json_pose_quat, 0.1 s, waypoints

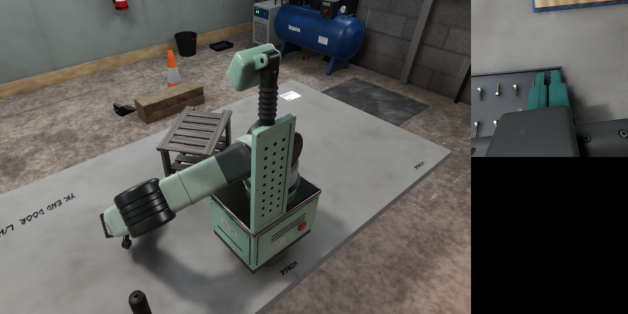R 329 229 783, 47 -63 -62, -75 -65 9, 6. Camera -491 473 1644, 63 -48 -61, -62 -79 -2
{"arm": {"position": [0.329, 0.229, 0.783], "rotation": [0.217, 0.828, -0.355, 0.376], "gripper": 0.006}}

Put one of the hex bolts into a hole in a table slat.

{"arm": {"position": [0.330, 0.228, 0.795], "gripper": 0.000}}
